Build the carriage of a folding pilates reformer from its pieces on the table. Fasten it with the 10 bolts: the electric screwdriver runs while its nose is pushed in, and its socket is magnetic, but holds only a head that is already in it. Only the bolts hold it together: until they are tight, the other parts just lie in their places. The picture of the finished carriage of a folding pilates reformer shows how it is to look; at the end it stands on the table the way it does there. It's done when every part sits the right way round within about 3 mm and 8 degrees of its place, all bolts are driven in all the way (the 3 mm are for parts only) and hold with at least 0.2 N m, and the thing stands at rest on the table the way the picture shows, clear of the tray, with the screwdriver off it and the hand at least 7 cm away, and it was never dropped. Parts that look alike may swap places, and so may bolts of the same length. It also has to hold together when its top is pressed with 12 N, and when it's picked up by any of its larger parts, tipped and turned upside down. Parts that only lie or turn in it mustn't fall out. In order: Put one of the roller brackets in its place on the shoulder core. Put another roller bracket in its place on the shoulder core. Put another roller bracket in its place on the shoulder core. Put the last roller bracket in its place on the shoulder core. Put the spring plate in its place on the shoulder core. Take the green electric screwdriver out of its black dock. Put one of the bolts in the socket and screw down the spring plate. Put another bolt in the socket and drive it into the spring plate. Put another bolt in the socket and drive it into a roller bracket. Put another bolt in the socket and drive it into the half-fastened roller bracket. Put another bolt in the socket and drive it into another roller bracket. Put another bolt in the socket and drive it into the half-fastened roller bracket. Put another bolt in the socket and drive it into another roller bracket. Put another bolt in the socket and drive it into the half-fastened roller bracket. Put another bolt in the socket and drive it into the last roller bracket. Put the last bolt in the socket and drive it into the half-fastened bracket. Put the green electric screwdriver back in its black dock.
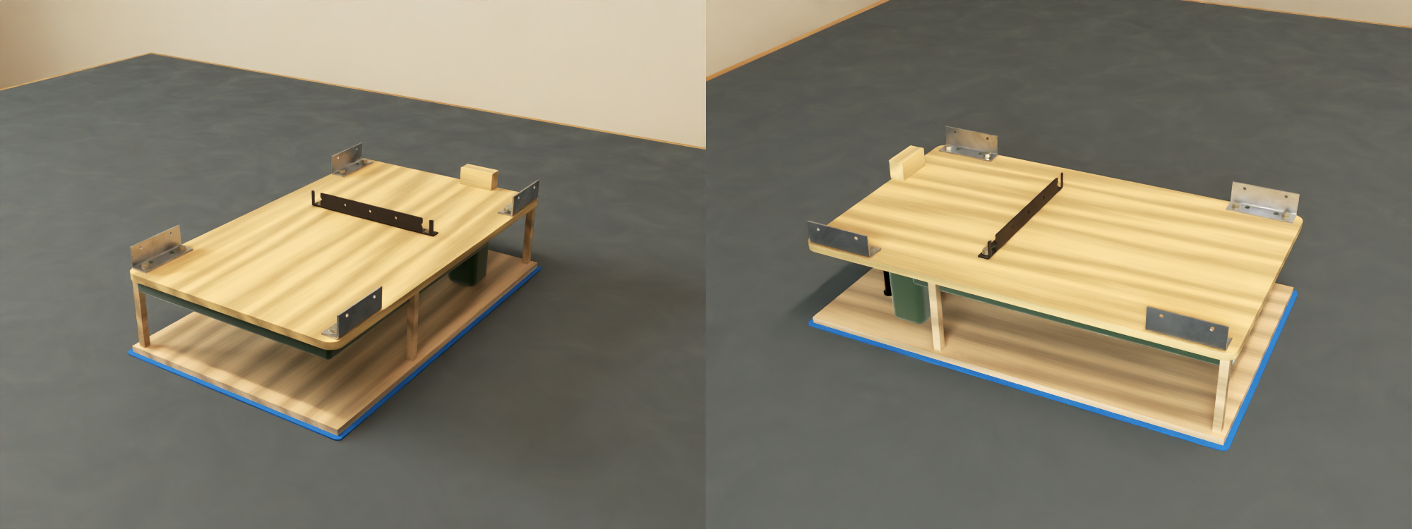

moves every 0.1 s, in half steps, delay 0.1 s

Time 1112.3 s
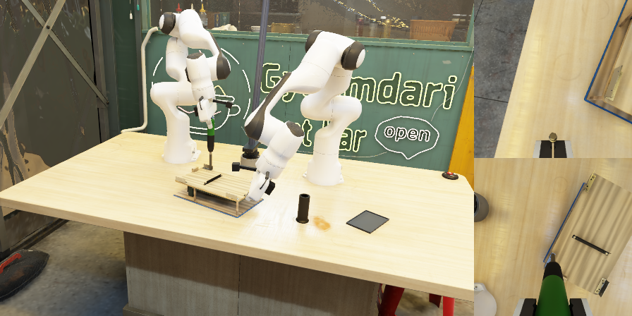C520 R479616654524597497488500401030e437523762 L515653562452588507513499599002e592534629

R498466484499500498500
R499464473500500494500
R498470458499500492500
R496474442498500488500
R496480425496500484500
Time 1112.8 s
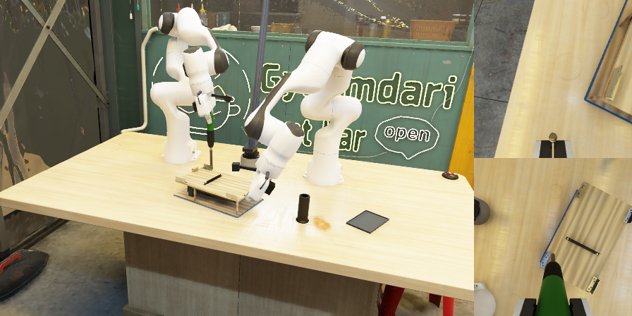C520 R479610650527596497488500401030e437522760 L515653562452588507513499599002e592534629

R496484412498500482500
R495492404497502480500
R494496400496502478500
R496500400496502476500
R498500399495502474500
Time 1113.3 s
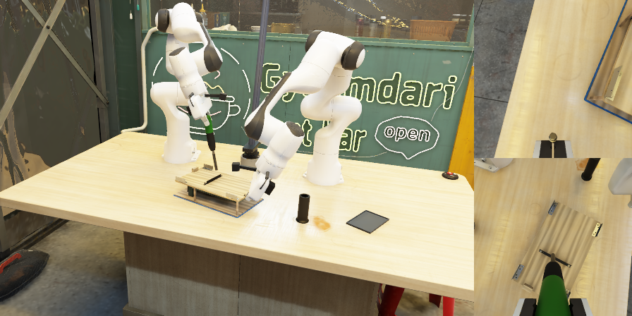C520 R478606629541591495488500401030e437517737 L515653562452588507513499599002e592534629

R496500400497502474500
R493500398497502474500
R494496400496502476500
R496494401496502476500
R494492402496502476500
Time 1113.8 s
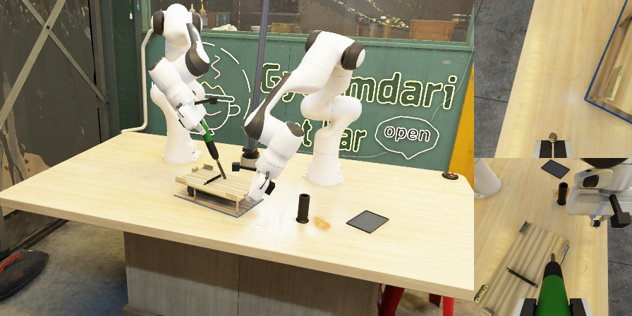C520 R477607599562578493488500401030e438519711 L515653562452588507513499599002e592534629

R493494405496500476500
R496494412496500476500
R501500421496502478500
R507504436496502482500
R511506449497502486500
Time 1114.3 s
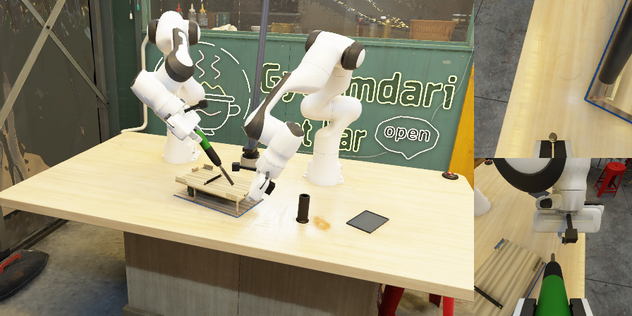C520 R476606575576565491488500401030e437528690 L515653562452588507513499599002e592534629

R513504466
R514504480500500494500
R512500491499500496500
R510502498
hold
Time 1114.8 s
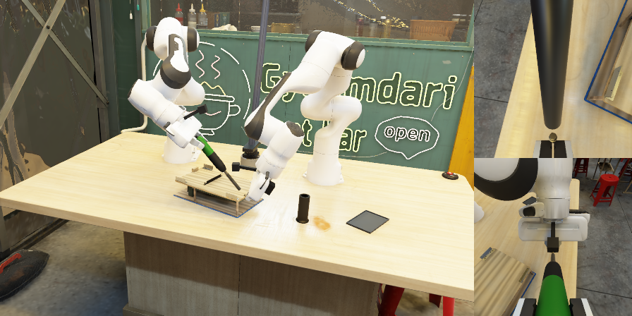C520 R478608567580559490488500401030e437533682 L515653562452588507513499599002e592534629

hold
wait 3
R500498500499500498500
hold
hold
hold
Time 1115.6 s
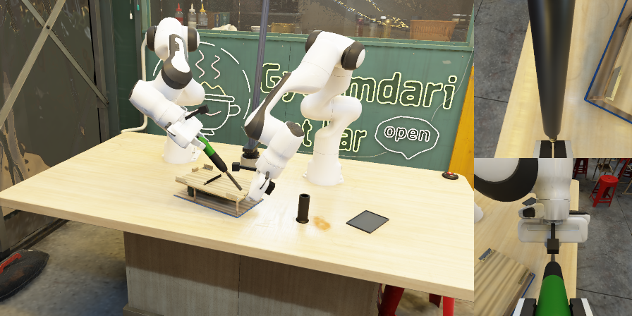C520 R479608567580559489487499401030e437533682 L515653562452588507513499599002e592534629

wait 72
R500500500497498499500
R502502499496494499500
R504506501492488501500
R506512500485482501500
R508514499483480500500
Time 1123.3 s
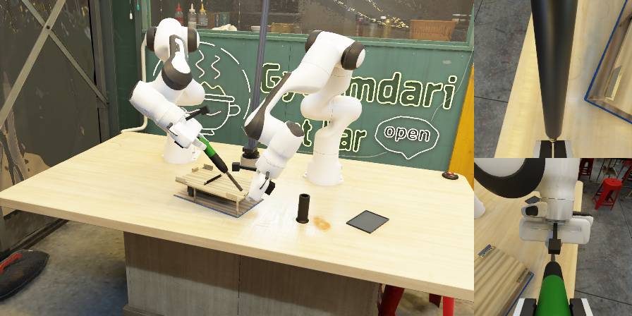C520 R480609567580559492494494400030e437533682 L515653562452588507513499599002e592534629

R506514500484482502500
R506506500487486500500 L500498500
R504504499494492500500
R502504499
R502502499
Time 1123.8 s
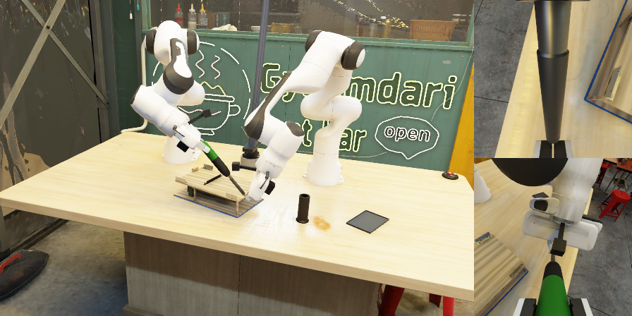C520 R482612566580559496507484402030e437535679 L515652562452588507513499599002e592534629

hold
R502502499
R501502497496496499500
R502500499492490501500
R501498502492492501500
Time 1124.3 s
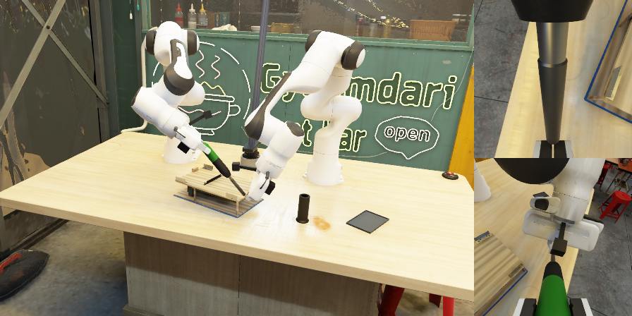C520 R482613566580559496508483402030e437536678 L515652562452588507513499599002e592534629

R501498502497498499500
R498500501506506498500
R497502499512514498500
R497502499512516498500
R499500498508510499500
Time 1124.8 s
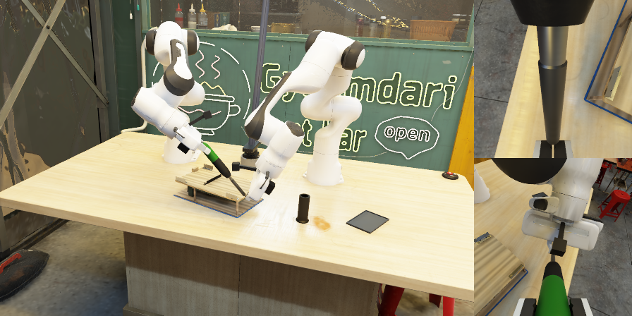C520 R482613566581559495505485401030e437536678 L515652562452588507513499599002e592534629

R501498497501502502500
R504498499494494502500
R503498501488488502500
R501500502485484501500
hold
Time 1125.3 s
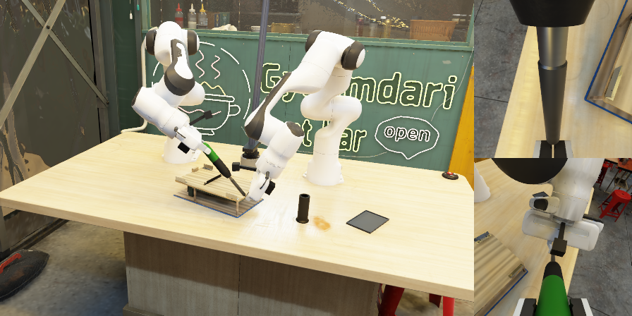C520 R482613566580560496509482402030e437536678 L515652562452588507513499599002e592534629

R500502500
R500502500504506499500
R500500500512514498500
R502500499513516500500
R502500499508512499500
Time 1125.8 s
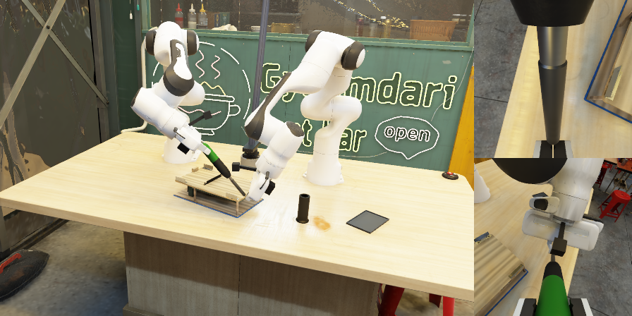C520 R482613566581559495505485401030e437536678 L515652562452588507513499599001e592534629

R502500499504506499500
R500500500502502499500
hold
hold
hold
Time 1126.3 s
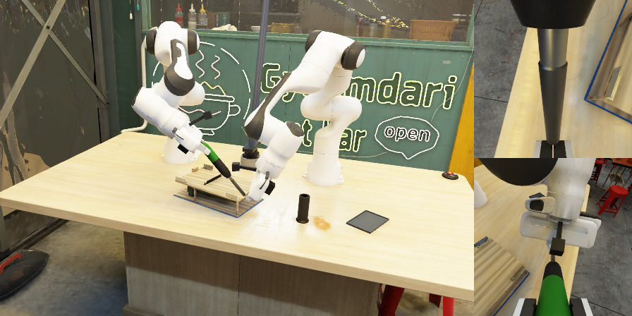C520 R482613566581559494502488401030e437535679 L515652562452588507513499599001e592534629

hold
hold
hold
hold
hold
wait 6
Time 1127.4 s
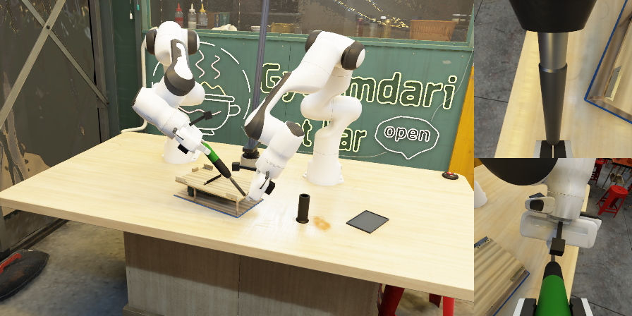C520 R482613566581559494501488401030e437535679 L515652562452588507513499599001e592534629

hold
hold
hold
hold
hold
hold
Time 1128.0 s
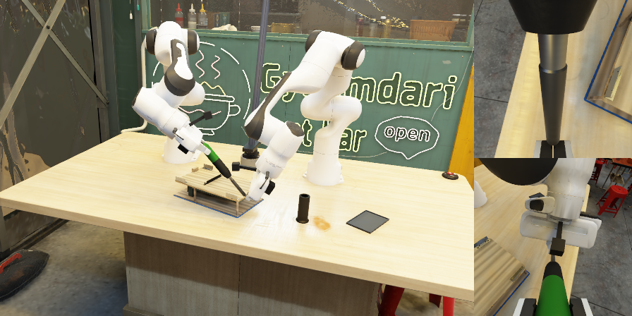C520 R483613566581559494502488401030e437535679 L515652562452588507513499599001e592534629

L500502500500500500514
L500502500500500500508
hold
hold
hold
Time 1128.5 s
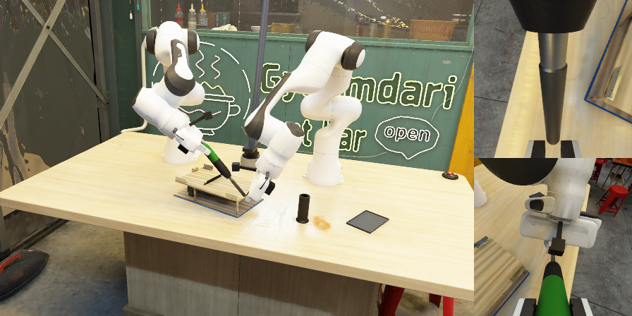C520 R483613566580559494502488401030e437535679 L515653562452588507513499599009e592534629

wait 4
R498496501 L503496501
R495494504 L506494500
R491492512501500502500 L514490497
R490490525501500504500 L523488494
R491486539501500508500 L536482489499500498500
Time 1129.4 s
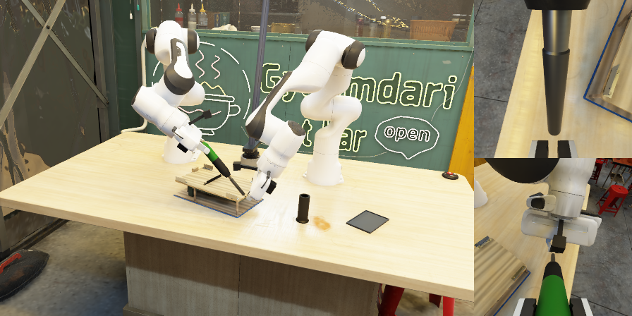C520 R482613567580559494502488401030e437534680 L516652562452588507513499599008e592533630

R490480555500500513500 L548478487499500496500
R490474572501500515500 L564472483499500496500
R488472585502498518500 L574466482500500494500
R492470594503498520500 L585462476500500494500
R494470600504498522500 L587460475499500492500
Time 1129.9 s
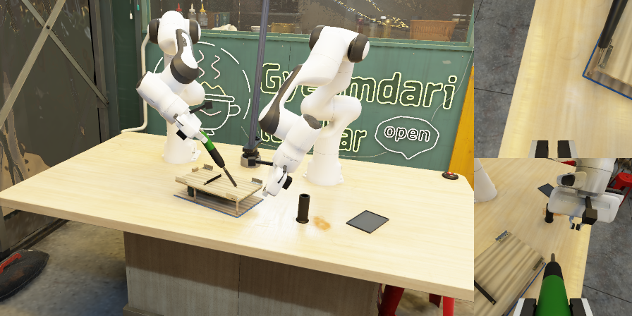C520 R479607583573569494502489401030e437525695 L531645558455589506513500599008e597528636

R494472600504498522500 L592458471499500492500
R493474598504498522500 L589456470499500492500
R494480600504498522500 L591456469499498492500
R494486602504498522500 L590458472499500492500
R492498601504498522500 L590458472499500492500
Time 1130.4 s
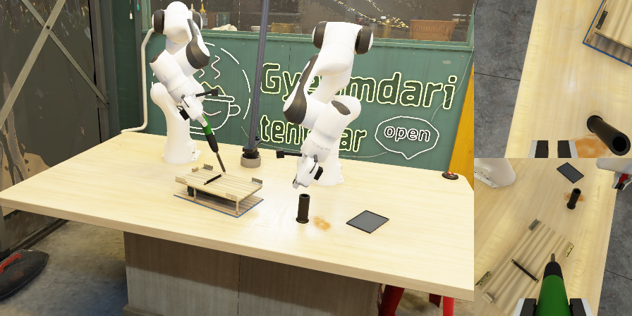C520 R477601610558582496504492400030e437517722 L555634551461592505513500599008e602524644

R491504599504498522500 L590458472499500492500
R491510599504498522500 L590460472499500492500
R492512601504498522500 L590462472499500492500
R493514598506498521500 L592462471499500492500
R493514592505500519500 L589460470499500492500
